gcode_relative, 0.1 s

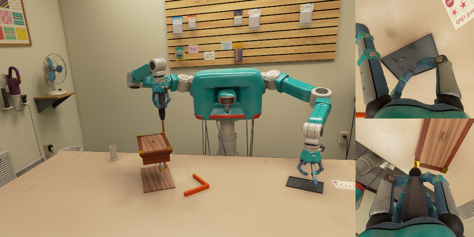R 386 -343 356, -2 0 -100, -17 -98 0, 25, tips 0 -19 122, 20 0 122, 0 19 123, -18 0 122. L 535 362 48, 0 1 -100, 5 100 1, 12, tips 0 13 111, 96 0 109, 0 -12 111, -96 0 109. Base. Camera 1654 -11 643, -95 -19 -27, -17 98 -7

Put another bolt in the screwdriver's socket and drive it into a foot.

T1 G91 G1 X0.0 Y0.0 Z0.0 A0.0 B0.0 C0.0 S10.1
